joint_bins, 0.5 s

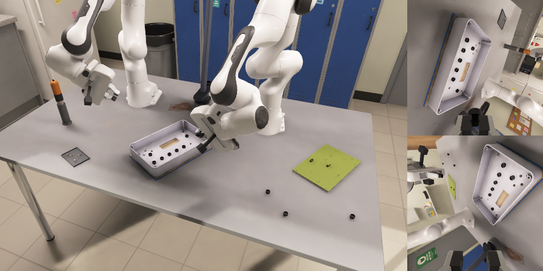R joints -43 -10 44 141 62 79 -33, 465 -197 280, -18 81 -56, -10 -58 -81, 26. L joints -37 7 42 138 58 64 -35, 492 188 208, -19 -81 -56, 10 -59 80, 7. Camera 1345 541 880, -75 -30 -59, -37 93 -1

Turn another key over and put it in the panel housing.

153 130 130 159 214 139 78 96 135 98 139 163 223 169 73 1
